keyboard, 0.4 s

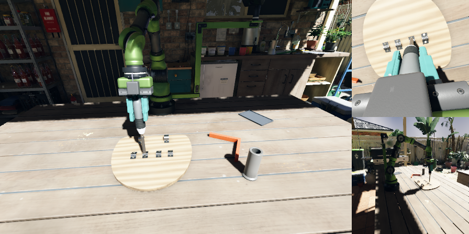R -122 238 457, 0 99 -17, -100 0 -1, 32. Camera 422, -1 47 88, 100 2 0

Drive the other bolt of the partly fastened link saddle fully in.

> a1 w8 e1 x31
